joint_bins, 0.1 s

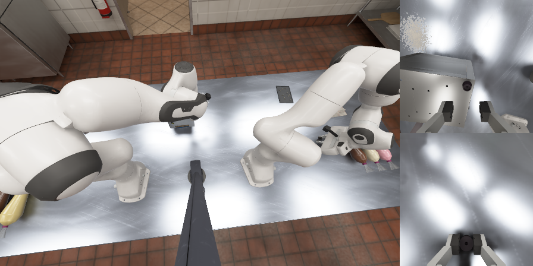R joints -43 39 -43 129 57 65 5, 138 -779 23, 38 39 -84, 71 -70 0, 18. L joints -21 -18 75 144 26 42 -47, 333 -3 208, 1 -2 -100, -99 -15 -1, 36. Camera -102 -6 889, 39 -4 -92, -11 -99 0

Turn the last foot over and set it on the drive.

132 122 125 131 124 127 128 39 139 129 116 129 137 123 111 116
